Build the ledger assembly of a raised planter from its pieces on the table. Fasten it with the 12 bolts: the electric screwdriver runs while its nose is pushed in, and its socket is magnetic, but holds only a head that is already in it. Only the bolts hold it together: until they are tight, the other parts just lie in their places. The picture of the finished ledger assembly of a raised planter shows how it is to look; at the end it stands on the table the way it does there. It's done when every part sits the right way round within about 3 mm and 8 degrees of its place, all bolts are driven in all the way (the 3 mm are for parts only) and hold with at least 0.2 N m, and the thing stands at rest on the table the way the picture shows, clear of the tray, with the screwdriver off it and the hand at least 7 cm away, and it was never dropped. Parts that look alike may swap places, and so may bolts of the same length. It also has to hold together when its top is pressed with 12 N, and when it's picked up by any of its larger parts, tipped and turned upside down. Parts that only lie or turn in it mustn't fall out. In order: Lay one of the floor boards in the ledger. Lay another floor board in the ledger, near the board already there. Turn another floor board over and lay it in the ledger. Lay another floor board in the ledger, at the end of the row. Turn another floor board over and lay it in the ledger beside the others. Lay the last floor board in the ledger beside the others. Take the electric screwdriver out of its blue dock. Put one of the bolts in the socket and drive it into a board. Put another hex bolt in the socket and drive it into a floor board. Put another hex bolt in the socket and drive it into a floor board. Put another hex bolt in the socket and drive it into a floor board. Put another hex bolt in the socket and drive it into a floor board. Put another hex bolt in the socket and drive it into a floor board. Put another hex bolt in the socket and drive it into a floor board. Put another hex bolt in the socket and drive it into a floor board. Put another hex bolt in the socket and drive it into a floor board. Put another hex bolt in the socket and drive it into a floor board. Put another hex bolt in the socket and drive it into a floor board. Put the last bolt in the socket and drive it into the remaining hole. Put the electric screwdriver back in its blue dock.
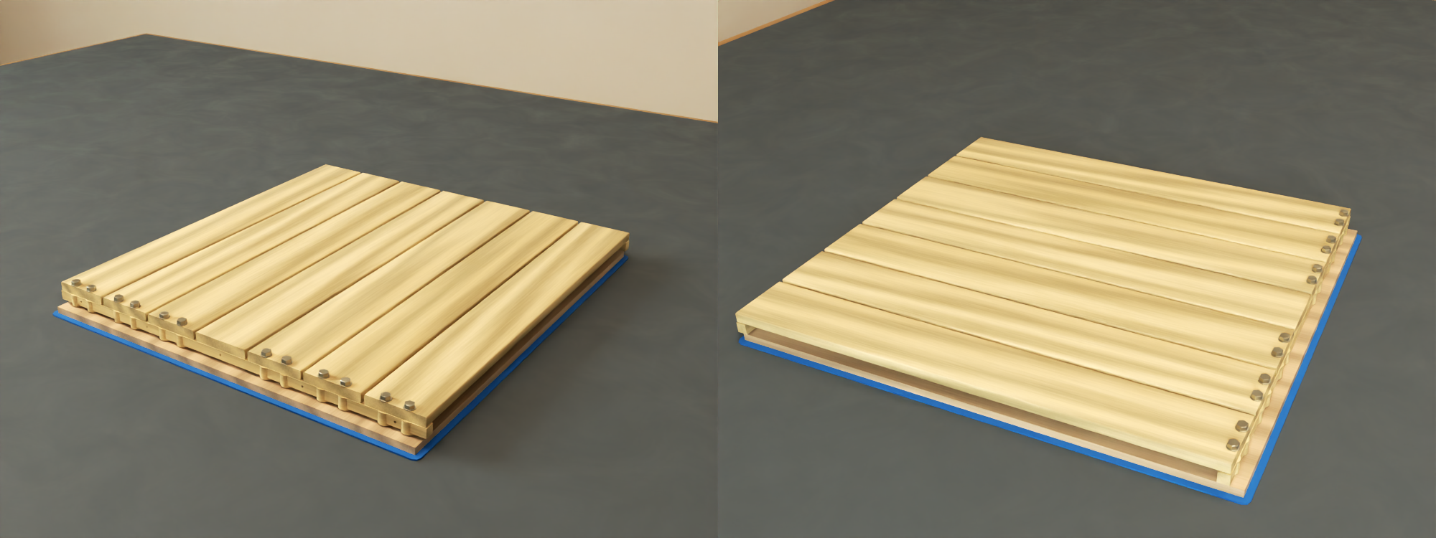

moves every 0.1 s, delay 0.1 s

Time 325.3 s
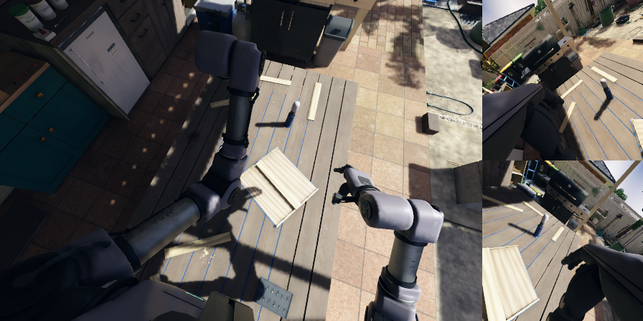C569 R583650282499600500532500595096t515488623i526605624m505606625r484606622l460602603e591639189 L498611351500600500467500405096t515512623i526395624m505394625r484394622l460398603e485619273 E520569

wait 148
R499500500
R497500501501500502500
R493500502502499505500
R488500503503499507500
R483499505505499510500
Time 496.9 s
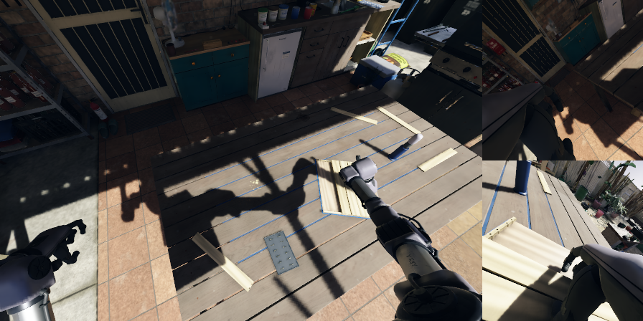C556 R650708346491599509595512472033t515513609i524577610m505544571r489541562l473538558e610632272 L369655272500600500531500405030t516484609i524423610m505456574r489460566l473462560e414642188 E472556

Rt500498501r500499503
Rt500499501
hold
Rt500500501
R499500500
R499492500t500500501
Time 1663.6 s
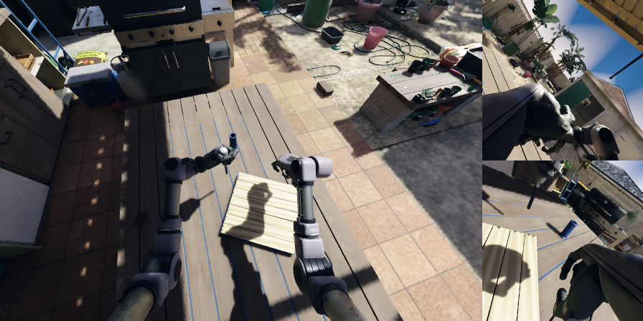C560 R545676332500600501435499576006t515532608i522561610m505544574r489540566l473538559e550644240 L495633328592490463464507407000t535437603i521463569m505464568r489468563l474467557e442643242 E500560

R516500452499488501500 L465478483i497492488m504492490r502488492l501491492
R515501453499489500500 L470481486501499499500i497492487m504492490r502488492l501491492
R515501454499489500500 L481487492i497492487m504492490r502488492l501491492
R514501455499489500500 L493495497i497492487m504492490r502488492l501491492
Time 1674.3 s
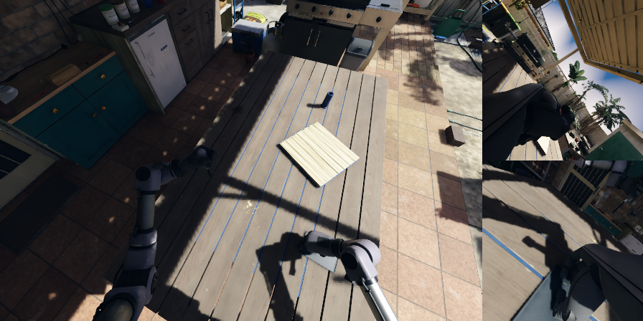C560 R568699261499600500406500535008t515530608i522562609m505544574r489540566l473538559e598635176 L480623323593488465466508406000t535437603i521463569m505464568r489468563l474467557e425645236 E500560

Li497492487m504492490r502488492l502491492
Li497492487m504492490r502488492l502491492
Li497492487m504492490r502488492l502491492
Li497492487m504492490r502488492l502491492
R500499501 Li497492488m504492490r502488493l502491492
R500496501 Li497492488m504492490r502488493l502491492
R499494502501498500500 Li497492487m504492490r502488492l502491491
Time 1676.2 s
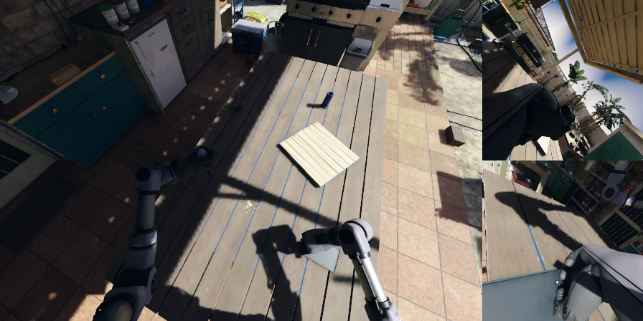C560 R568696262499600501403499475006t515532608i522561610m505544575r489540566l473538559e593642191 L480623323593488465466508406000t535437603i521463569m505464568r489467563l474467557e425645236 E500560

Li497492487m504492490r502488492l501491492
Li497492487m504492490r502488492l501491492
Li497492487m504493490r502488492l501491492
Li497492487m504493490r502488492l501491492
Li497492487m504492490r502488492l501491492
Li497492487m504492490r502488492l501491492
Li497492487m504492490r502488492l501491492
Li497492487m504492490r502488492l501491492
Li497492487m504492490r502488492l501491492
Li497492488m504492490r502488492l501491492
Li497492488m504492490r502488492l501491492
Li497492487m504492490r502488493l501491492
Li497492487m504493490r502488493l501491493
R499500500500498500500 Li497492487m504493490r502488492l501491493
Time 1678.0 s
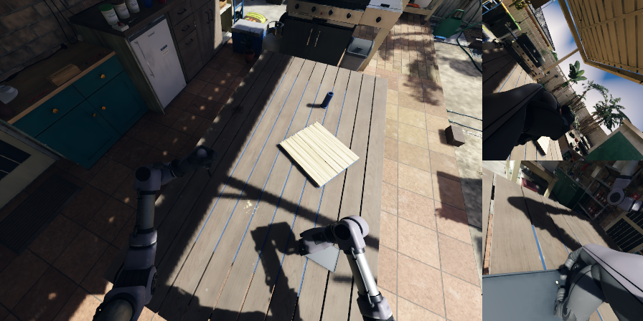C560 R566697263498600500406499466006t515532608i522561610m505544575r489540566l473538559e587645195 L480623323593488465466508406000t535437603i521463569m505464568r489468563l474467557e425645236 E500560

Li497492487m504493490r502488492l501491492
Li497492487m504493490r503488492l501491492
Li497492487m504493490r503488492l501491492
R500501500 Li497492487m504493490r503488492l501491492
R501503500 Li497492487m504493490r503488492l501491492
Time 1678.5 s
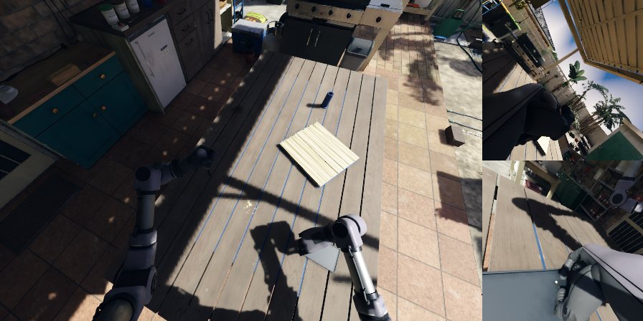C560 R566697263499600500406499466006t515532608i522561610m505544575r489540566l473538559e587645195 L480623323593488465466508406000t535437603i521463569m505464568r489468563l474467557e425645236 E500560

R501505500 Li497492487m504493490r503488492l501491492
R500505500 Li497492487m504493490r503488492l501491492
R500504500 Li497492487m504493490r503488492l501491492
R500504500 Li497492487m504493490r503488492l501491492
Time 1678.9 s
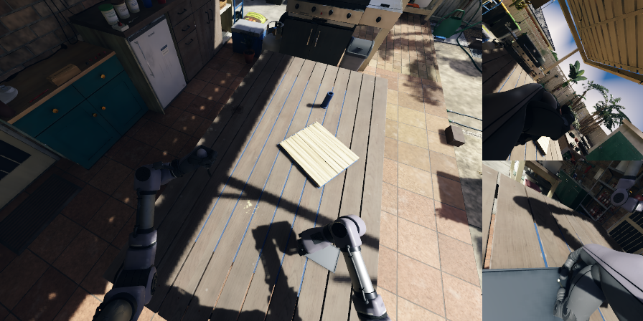C560 R566699263499600500406499466006t515532608i522561610m505544575r489540566l473538559e586646195 L480623323593488465466508406000t535437603i521463569m505464568r489468563l474467557e425645236 E500560

R500500500 Li497492487m504493490r503488492l501491492
Li497492487m504493490r503488492l501491492
Li497492487m504493490r503488492l501491492
Li497492487m504493490r503488492l502491492
Rt500500501 Li497492487m504493490r503488492l502491492
Li497492487m504493490r503488492l502491492
Li497492487m504493490r503488492l502491492
Li497492487m504493490r503488492l502491492
Rt501503499i500498499m500500499r500500499 Li497492487m504493490r503488492l502491492
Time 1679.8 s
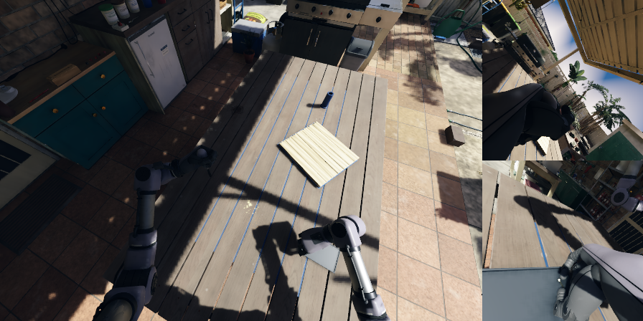C560 R567699263499600500406499466005t515532608i522561609m505544575r489540566l473538559e586646195 L480623323593488465466508406000t535437603i521463569m505464568r489468563l474467557e425645236 E500560

R500502500t501505498i500495498m500500497r500500497l500500498 Li497492487m504493490r503488492l502491492
Rt501506498i500495498 Li497492487m504493490r503488492l502491492
Ri500496498m500500497r500500497l500500497 Li497492487m504493490r503488492l502491492
Rt500503499i500497499m500500497r500500497 Li497492488m504493490r503488492l502491492
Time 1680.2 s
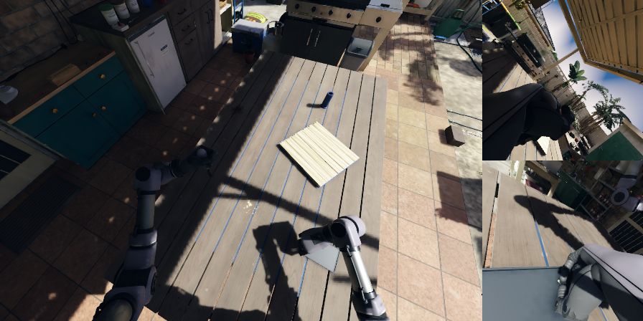C560 R567700263499600500406499466000t516538606i522556607m505544572r489540563l473538557e586646195 L480623323593488465466508406000t535437603i521463569m505464568r489468563l474467557e425645236 E500560

Rt500501500m500500497l500500498 Li497492488m504493490r503488492l502491492
R499501500t500502500i500498500m500500497r500500497l500500498 Li497492487m504493490r503488492l502491492
R499502500t500502500i500498500m500500497r500501497l500500498 Li497492487m504493490r503488492l502491492
R500502500t500503500i500498500m500500497l500500498 Li497492487m504493490r503488492l502491492
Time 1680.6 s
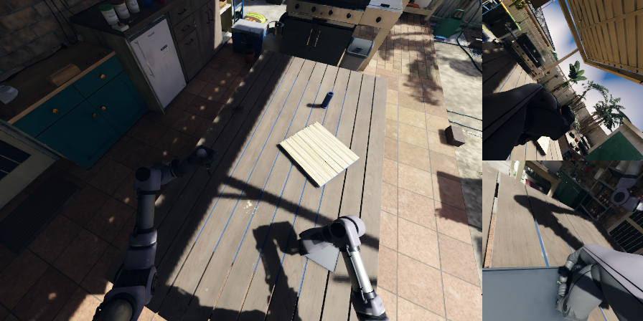C560 R566700263499600500406499466000t516540606i522554607m505544568r489541559l473538555e586646195 L480623323593488465466508406000t535437603i521463569m505464568r489468563l474467557e425645236 E500560

Rm500500497r500501497l500501498 Li497492487m504493490r503488492l502491492
Rm500500497l500501498 Li497492487m504493490r503488492l502491492
Ri500498500m500500497r500501498l500501498 Li497492487m504493490r503488492l502491492
Rt500502500i500497500m500501498 Li497492487m504493490r503488492l502491492
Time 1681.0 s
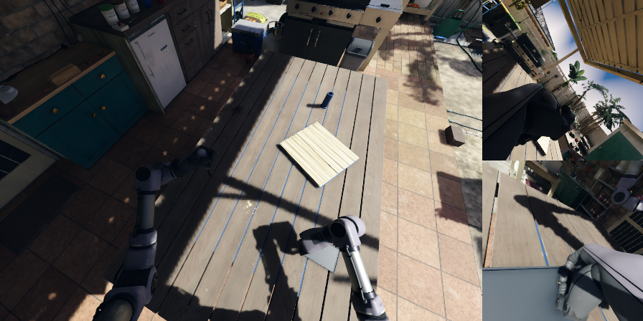C560 R567700263499600500406499466000t516540606i522554607m505544565r488542557l473539553e586646195 L480623323593488465466508406000t535437603i521463569m505464568r489468563l474467557e425645236 E500560

Rr500501499l500501499 Li497492487m504493490r503488492l502491492
Rt500503499i500497499 Li497492487m504493490r503488492l502491492
R500502500l500501499 Li497492487m504493490r503488492l502491492
Ri500497499 Li497492487m504493490r503488492l502491492
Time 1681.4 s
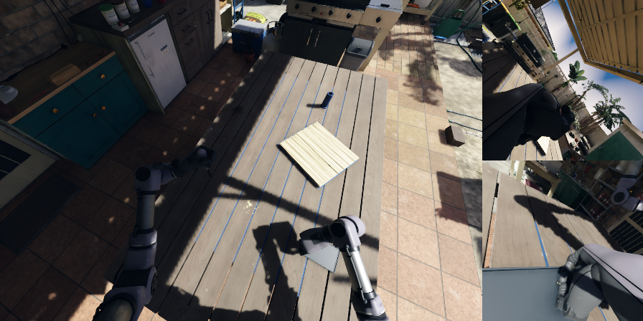C560 R566700263499600500406499466000t516540606i521553608m505545563r488543556l472540551e586646195 L480623323593488465466508406000t535437603i521463569m505464568r489468563l474467557e425645236 E500560

Li497492487m504493490r503488492l502491492
Li497492487m504493490r503488492l502491492
Rt501501501i500499500r500500501l500500501 Li497492488m504493490r503488492l502491492
R500501500m500499502r500500502 Li497492488m504493490r503488492l502491492
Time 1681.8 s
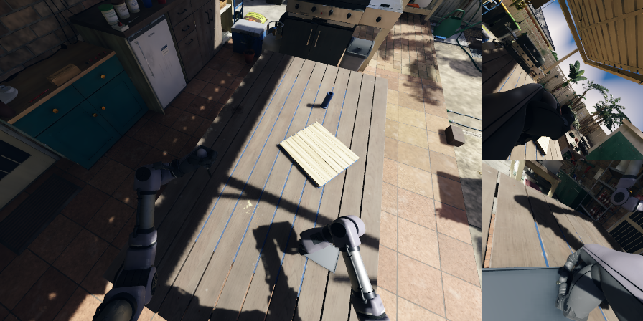C560 R566700263499600500406499466000t516541606i521553608m505545563r488543556l472540551e586646195 L480623323593488465466508406000t535437603i521463569m505464568r489468563l474467557e425645236 E500560

R500497500r500499502l500499502 Li497492487m504493490r503488492l502491491
R499493500i500498499m500499502r500499502 Li497492487m504493490r503488492l502491491
R499490500t500502499m500500502 Li497492487m504493490r503488492l502491492
R500491500t500503499i500497498m500500501 Li497492488m504493490r503488492l502491492
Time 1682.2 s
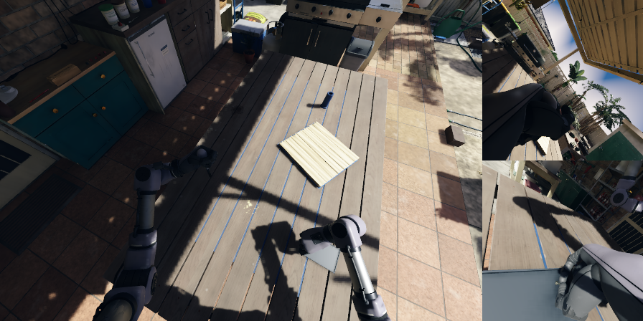C560 R566698263499600500406499466000t516541607i521553608m505544565r488542558l473539553e587645195 L480623323593488465466508406000t535437603i521463569m505464568r489468563l474467557e425645236 E500560

R501495500i500496498 Li497492488m504493490r503488492l502491492
Rt501504499m500501498r500501499l500501499 Li497492487m504493490r503488492l502491492
Ri500495497r500501498 Li497492487m504493490r503488492l502491492
Rt501504498m500501498 Li497492487m504493490r503488492l502491492
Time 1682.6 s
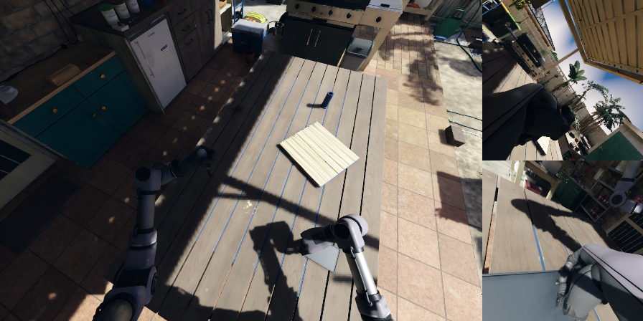C560 R566696262499600500406499466000t516541607i521553609m505545565r488542558l472540552e588645195 L480623323593489465466508406000t535437603i521463569m505464568r489468563l474467557e425645236 E500560

Rl500500499 Li497492488m504492490r503488492l502491492
Rm500500499 Li497492488m504492490r503488492l501491492
Li497492488m504492490r503488492l501491492
Li497492487m504493490r503488492l501491492
Li497492487m504493490r503488492l501491492
Li497492487m504492490r503488493l501491492
Li497492488m504492490r503488493l501491492
Li497492488m504492490r502488493l501491492
Li497492487m504493490r503488492l501491493
Li497492487m504493490r503488492l501491493
Li497492487m504493490r503488492l501491492
Li497492487m504492490r503488492l501491492
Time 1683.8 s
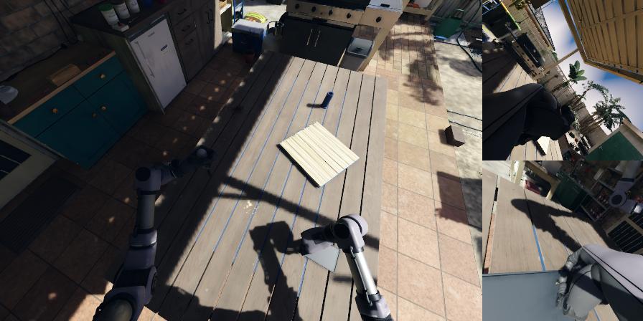C560 R566696262499600500406499466000t516541607i521552609m505545563r488543556l472540551e588645195 L480623323593488465466508406000t535437603i521463569m505464568r489468563l474467557e425645236 E500560

Li497492487m504492490r503488492l501491492
Li497492487m504492490r503488492l501491492
Li497492487m504493490r503488492l501491492
Li497492487m504493490r503488492l501491492
Li497492487m504493490r503488492l501491492
Li497492487m504492490r503488492l501491492
Li497492487m504492490r503488492l501491492
Li497492487m504492490r503488492l501491492
Li497492487m504493490r503488492l501491492
Li497492487m504493490r503488492l501491492
Li497492487m504492490r503488492l501491492
Li497492487m504492490r503488492l501491492
Li497492488m504492490r503488492l501491492
Li497492488m504493490r503488492l501491492
Li497492487m504493490r503488492l501491492
Li497492487m504492490r503488492l501491492
Li497492487m504492490r503488492l502491492
Li497492487m504492490r503488492l502491492
Li497492487m504492490r503488492l502491492
Li497492487m504492490r503488492l502491492
Li497492487m504492490r503488492l502491492
Li497492487m504492490r503488492l502491492
Li497492487m504492490r503488492l502491492
Li497492487m504492490r503488492l502491492
Li497492488m504492490r503488492l502491492
Li497492488m504492490r503488492l502491492
Li497492487m504492490r503488492l502491492
Li497492487m504493490r503488492l502491492
Li497492487m504493490r503488492l502491492
Li497492487m504492490r503488492l502491492
Li497492487m504492490r503488492l502491492
Li497492487m504492490r503488492l502491492
Ri500494497 Li497492487m504492490r503488492l502491492
Li497492487m504492490r503488492l502491492
Li497492487m504492490r503488492l502491492
Li497492488m504492490r503488492l502491492
Li497492488m504492490r503488492l502491492
Li497492487m504492490r503488492l502491492
Li497492487m504493490r503488492l502491492
Li497492487m504493490r503488492l502491492
Li497492487m504492490r503488492l502491492
Li497492487m504492490r503488492l502491492
Li497492487m504492490r503488492l502491492
Li497492487m504492490r503488492l502491492
Li497492487m504492490r503488492l502491492
Li497492487m504492490r503488492l502491492
Li497492487m504492490r503488492l502491492
R500497500 L501497501i497492488m504492490r503488492l502491492
R499484501500501500500 L507487507497503500500i497492488m504492490r503488492l502491492
R497471503498502500500 L515476514494506500500i497492487m504493490r503488492l502491492
R493469509495506502500 L521467521492508499500i497492487m504493490r503488492l502491492
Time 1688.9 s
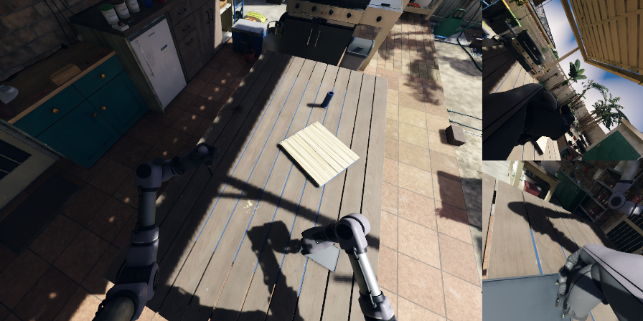C560 R566691262499600500406499467000t516541608i521552609m505545563r488543556l472540551e590644195 L482620325592487463463505407000t535437603i521463569m505464568r489468563l474467557e427644238 E500560

R486472514491511504500 L523463525491508499500i497492487m504492490r503488492l502491492
R483481517489514504500 L522462524491508500500i497492487m504492490r503488492l502491492
R482489517489514505500 L522461522490509500500i497492487m504492490r503488492l502491492
R482492516489514505500 L522461522490509500500i497492487m504492490r503488492l502491492
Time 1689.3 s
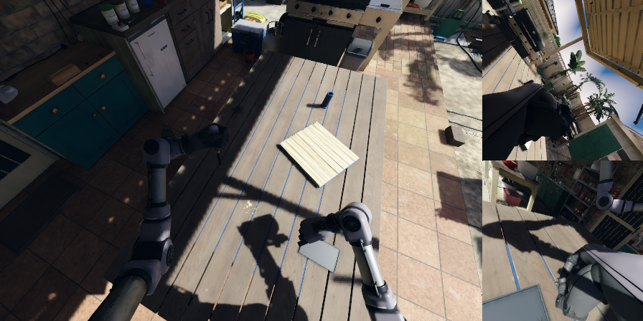C560 R560681268493599487402491483000t516541608i521552609m505545563r488543556l472540551e592644201 L491603334586479454451492413000t535437603i521463569m505464568r489468563l474467557e436637253 E500560

R483493516489514505500 L522463522491508500500i497492487m504492490r503488492l502491492
R482494516488514506500 L521466520491507499500i497492487m504492490r503488492l502491492
R482494517489513506500 L517473516493506500500i497492488m504493490r503488492l502491492
R482494517488513506500 L510484509496504500500i497492488m504493490r503488492l502491492
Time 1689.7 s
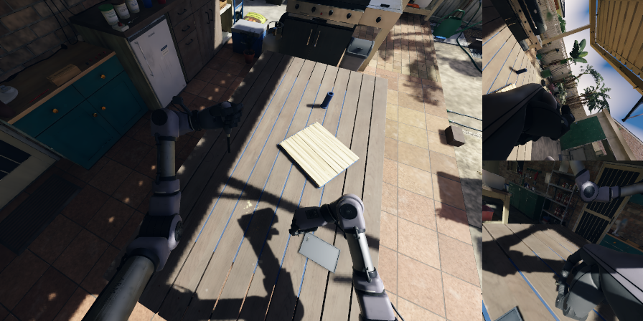C560 R550677275479593471402481509000t516541607i521552609m505545563r488543556l472540551e586646211 L501587344579470446440481423000t535437603i521463569m505464568r489468563l474467557e445621271 E500560

R482494516488513506500 Li497492487m504492490r503488492l502491492
R482494515488513506500 L500500500i497492487m504492490r503488492l502491492
R483495516488512506500 Li497492487m504492490r503488492l502491492
R483495517488512507500 Li497492487m504492490r503488492l502491492
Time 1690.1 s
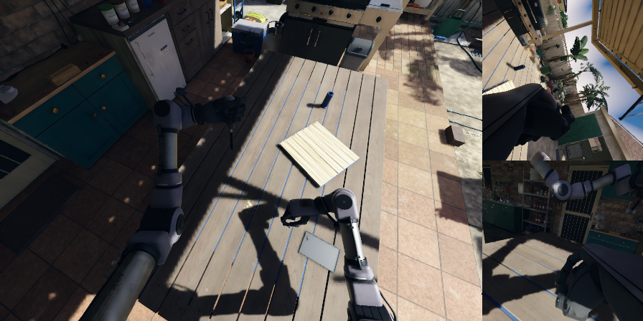C560 R543674281466585460407477529000t516541607i521552609m505545563r488543556l472540551e582647215 L502585344578469446439480424000t535437603i521463569m505464568r489468563l474467557e446619272 E500560

R483495516488512507500 Li497492487m504492490r503488492l502491492
R483496515487511506500 Li497492487m504493490r503488492l502491492
R483496516486511506500 Li497492487m504493490r503488492l502491492
R483496517486510507500 Li497492487m504492490r503488492l502491492
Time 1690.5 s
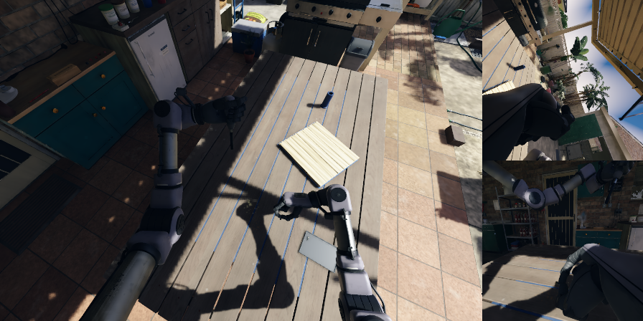C560 R535672288451572451416476549000t516541607i521552609m505545563r488543556l472540551e578647220 L502585345578469446439480424000t535437603i521463569m505464568r489468563l474467557e446620272 E500560

R483497516486510507500 Li497492488m504492490r503488492l502491492
R482497515486510507500 Li497492488m504492490r503488492l502491492
R483497515485509506500 Li497492487m504492490r503488492l502491492
R484497515485508506500 Li497492487m504493490r503488492l502491492
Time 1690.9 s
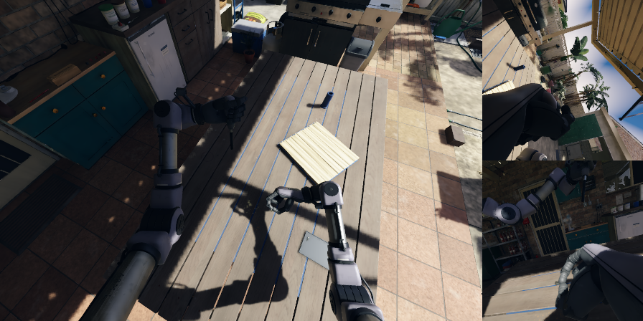C560 R526670295435552444428482567000t516541607i521552609m505545563r488543556l472540551e571648226 L502585344578469446439480424000t535437603i521463569m505464568r489468563l474467557e446620272 E500560

R484497515485508506500 Li497492487m504493490r503488492l502491492
R484497515484508505500 Li497492487m504492490r503488492l502491492
R485497515484508505500i500495496 Li497492487m504492490r503488492l502491492
R485497515484507505500 Li497492487m504492490r503488492l502491492
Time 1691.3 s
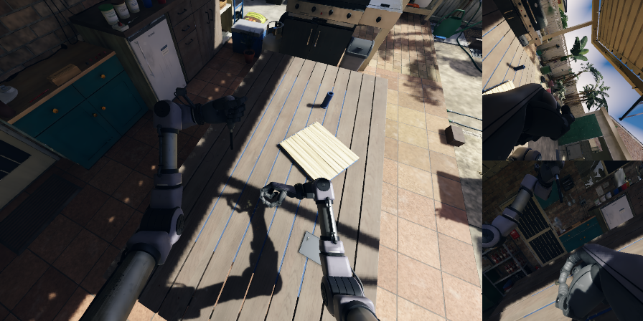C560 R519668301426534442436492577000t516541607i521552609m505545563r488543556l472540551e568647230 L502585345578469446439480424000t535437603i521463569m505464568r489468563l474467557e446620272 E500560

R484498513484506504500 Li497492487m504492490r503488492l502491492
R484498513484506504500 Li497492487m504492490r503488492l502491492
R485497514483506504500 Li497492488m504492490r503488492l502491492
R486498514483506503500 Li497492488m504492490r503488492l502491492
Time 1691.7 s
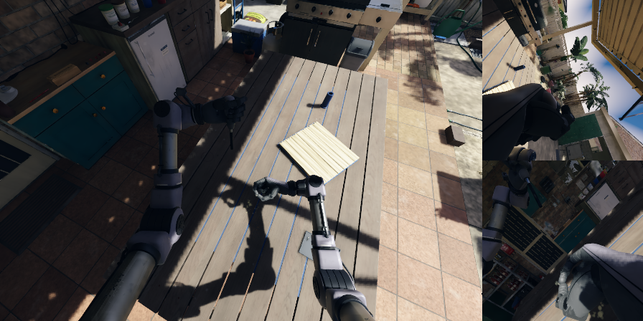C560 R512666307419514443444508582000t516541607i521553609m505545563r488543556l472540551e563647234 L502585345578469446439480424000t535437603i521463569m505464568r489468563l474467557e446620272 E500560

R486498514483506502500 Li497492487m504493490r503488492l502491492
R486498514483506502500 Li497492487m504493490r503488492l502491492
R486498514483506502500 Li497492487m504492490r503488492l502491492
R485498514482506502500 Li497492487m504492490r503488492l502491492
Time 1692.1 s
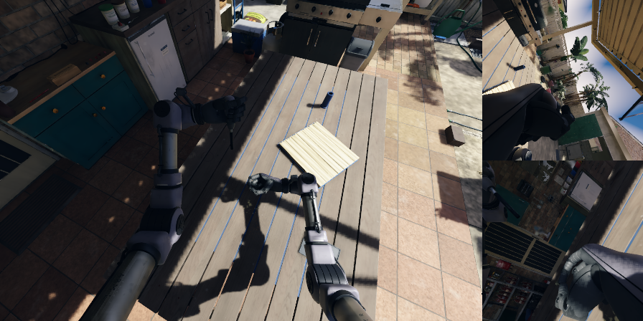C560 R506664314414496449450529582000t516541607i521553609m505545563r488543556l472540551e558646237 L502585345578469446439480424000t535437603i521463569m505464568r489468563l474467557e446620272 E500560

R486498513483505501500 Li497492487m504492490r503488492l502491492
R487498512484505501500 Li497492487m504492490r503488492l502491491
R489498510485505501500 Li497492487m504492490r503488492l502491491
R493499506491503500500 Li497492488m504492490r503488492l502491492
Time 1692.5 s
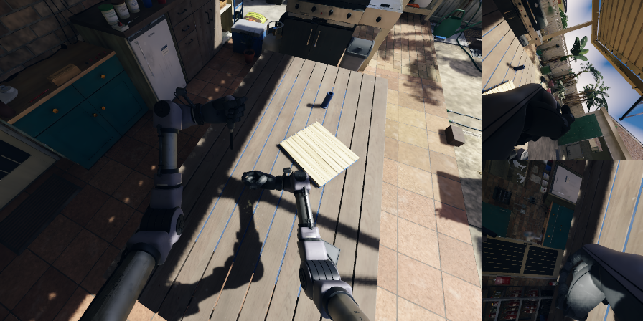C560 R499663320411481459455550574000t516541607i521553609m505545563r488543556l472540551e552645240 L502585345578469446439480424000t535437603i521463569m505464568r489468563l474467557e446620272 E500560

Li497492488m504492490r503488493l502491492
Li497492488m504492490r503488493l502491492
Li497492487m504492490r503488493l502491492
Li497492487m504492490r503488492l502491492
Li497492487m504492490r503488492l502491492 B503499499
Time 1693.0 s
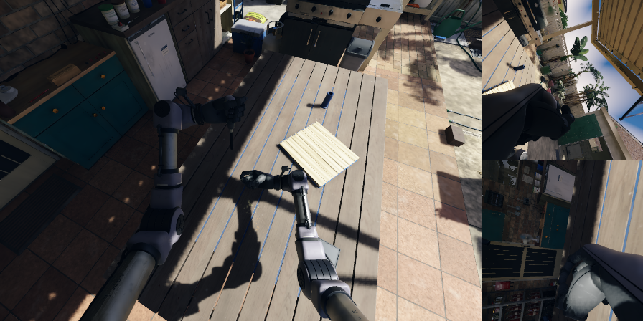C560 R498662321410480461456552574000t516541607i521553609m505545563r488543556l472540551e552645240 L502585345578469446439480424000t535437603i521463569m505464568r489468563l474467557e446620272 E500560

Li497492487m504492490r503488492l502491492 B509497495
Rt502504499 Li497492487m504492490r503488492l502491492 B519494489
Li497492488m504492490r503488492l502491492 B528491483
Li497492488m504492490r503488492l502491492 B537488479
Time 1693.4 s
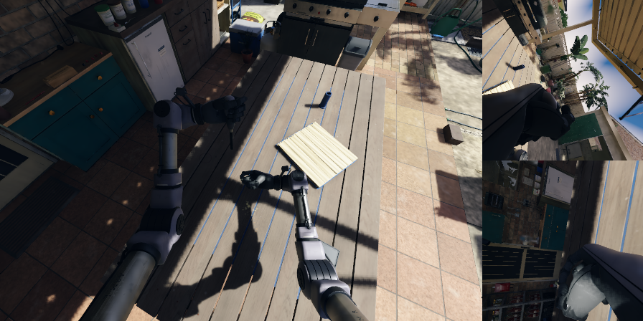C560 R502665320410480461456552574000t516541607i521553609m505545563r488543556l472540551e555647239 L505588344578469446439480424000t535437603i521463569m505464568r489468563l474467557e450622272 E500560

Li497492487m504492490r503488492l502491492 B544485475
Li497492487m504492490r503488493l502491492 B551483471
Li497492487m504492490r503488493l502491492 B555481468
Li497492487m504492490r503488492l501491492 B559480466
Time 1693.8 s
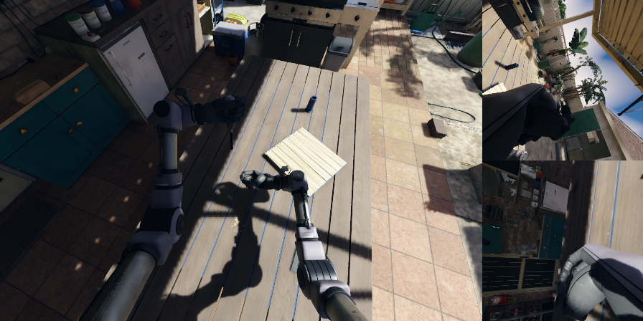C560 R498663325410480460456552573000t517541608i521553609m505545563r488543556l472540551e552646244 L502586349578469446439480423000t535437603i521463569m505464568r489468563l474467557e446621276 E500560

Li497492487m504492490r503488492l501491492 B561479465
Li497492487m504492490r503488492l501491492 B564478463
Li497492488m504492490r503488492l501491492 B563478463
Li497492488m504492490r503488492l501491493 B563478463
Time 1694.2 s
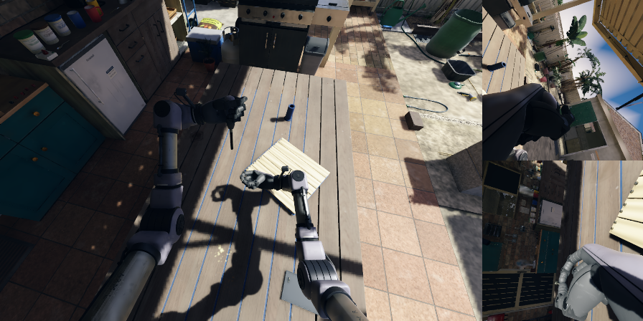C560 R503666322410480462457552574000t517541608i521553609m505545563r488543556l472540551e555649240 L507589345577469444438480424000t535437603i521463569m505464568r489468563l474467557e450623273 E500560

Li497492487m504492490r503488492l501491493 B560479466
Li497492487m504492490r503488492l501491492 B555481469
Li497492487m504493490r503488492l501491492 B550483471
Li497492487m504493490r503488492l501491492 B542486475
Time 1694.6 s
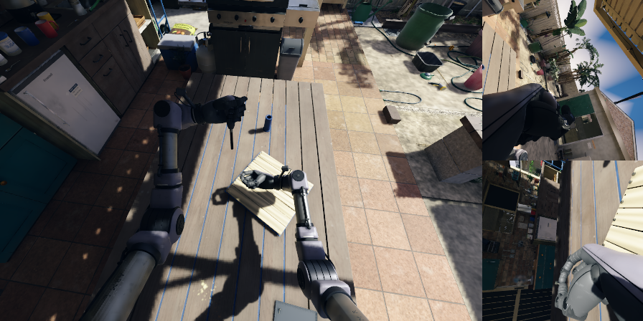C560 R503664322409480462458552574000t517541608i521553609m505545563r488543556l472540551e555646240 L507586345577469444437480425000t535437603i521463569m505464568r489468563l474467557e449621274 E500560

Li497492487m504492490r503488492l501491492 B536488479
Li497492487m504492490r503488492l501491492 B528491484
L499500499500499501500i497492487m504492490r503488492l501491492 B519494489
Li497492487m504493490r503488492l501491492 B509497494
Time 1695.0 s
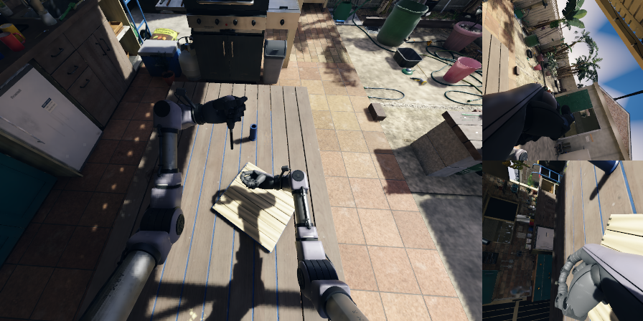C560 R502664321410480461456552574000t517541608i521553609m505545563r488543556l472540551e555647239 L505587345578469445438480424000t535437603i521463569m505464568r489468563l474467557e449622272 E500560

Rt501504498 Li497492487m504493490r503488492l502491492
Li497492487m504492490r503488492l502491492
Li497492487m504492490r503488492l502491492
Li497492488m504492490r503488492l502491492
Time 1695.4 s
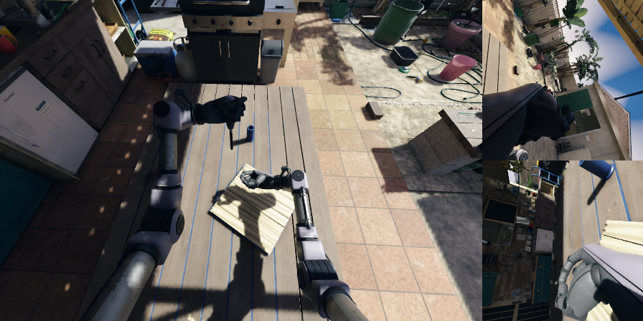C560 R499665319410480461456552573000t517541608i521553609m505545563r488543556l472540551e553647238 L503587343579469446439480423000t535437603i521463569m505464568r489468563l474467557e447622270 E500560

Li497492488m504493490r503488492l502491492
Li497492487m504493490r503488492l502491492
Li497492487m504492490r503488492l502491492
Li497492487m504492490r503488492l502491492
